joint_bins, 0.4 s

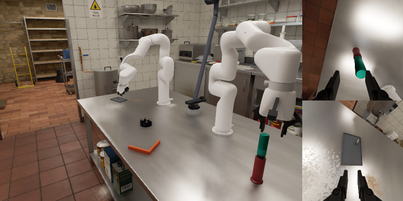R joints -13 -2 0 148 -57 52 96, 374 -532 102, -16 -65 -75, -87 -27 42, 22. L joints 2 0 -61 112 1 68 -40, 303 737 254, 0 0 -100, 34 -94 0, 56. Camera 1022 1076 584, -48 -82 -31, -86 51 -2

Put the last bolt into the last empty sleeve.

107 142 106 120 92 104 185 62 128 128 128 128 128 128 128 162
